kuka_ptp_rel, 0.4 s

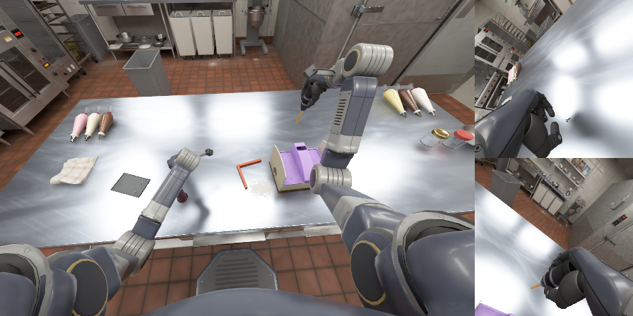R joints 19 57 -5 89 15 -101 -6, 604 -301 331, 14 0 -99, 99 0 14, 28, tips 15 27 124, 23 69 125, 6 69 124, -10 43 56, -22 41 51. L joints 29 25 -55 86 -17 -88 53, 521 221 34, -9 17 -98, -85 -53 -1, 3, tips 17 -34 106, 18 -60 108, 6 -43 74, -10 -40 66, -21 -39 59. Torso joints 583. Base. Camera 108 -6 675, 59 -4 -80, -7 -100 0

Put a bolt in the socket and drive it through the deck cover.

R: GRIP(12.9)
L: PTP_REL {A1 3.08, A2 -1.83, A3 -1.43, A4 1.28, A5 0.82, A6 4.95, A7 -6.43}
L: GRIP(3.3)
